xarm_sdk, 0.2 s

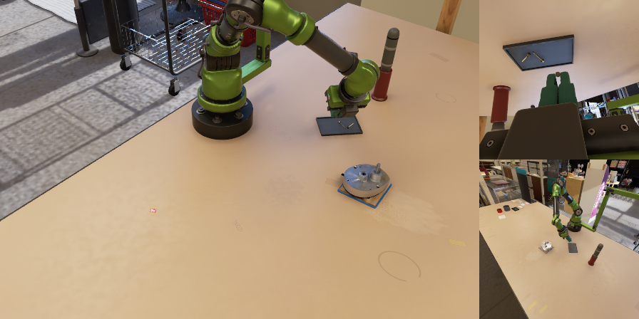R 270 146 81, -42 37 -83, -67 -74 0, 6. Camera 749 -820 841, -48 57 -66, 77 64 0
arm.set_servo_cartesian([270.0, 145.8, 81.2, -180.0, 34.0, -41.9])
arm.set_gripper_position(55)

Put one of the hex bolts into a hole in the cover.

arm.set_servo_cartesian([289.7, 130.2, 97.5, -180.7, 20.9, -39.2])
arm.set_gripper_position(0)
